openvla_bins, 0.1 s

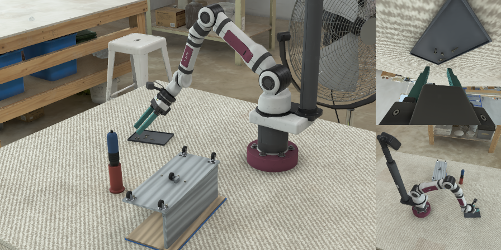R -181 12 2049, -66 73 14, 25 39 -88, 45. Camera 887, -3 -91 -41

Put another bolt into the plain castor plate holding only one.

129 127 128 128 128 128 161
